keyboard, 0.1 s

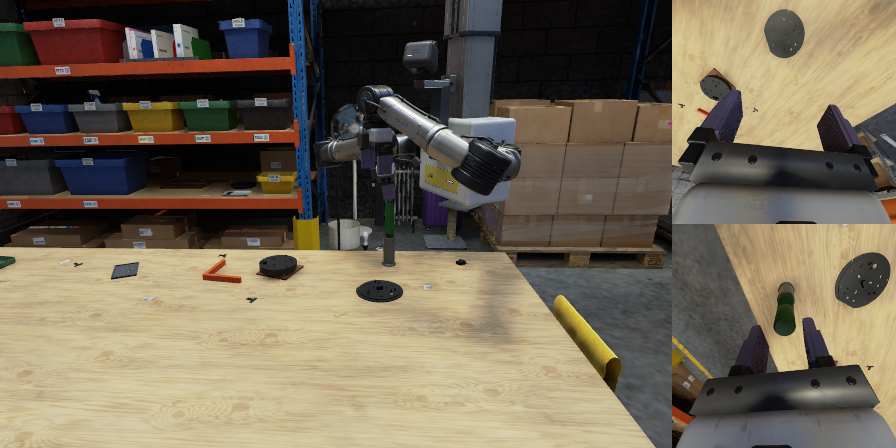R 167 335 1347, 16 99 -3, -17 0 -99, 44. L 102 206 1137, 0 100 0, 35 0 -94, 94. Base. Camera 583, -1 31 95, 100 3 0

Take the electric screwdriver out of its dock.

R> d1 f1
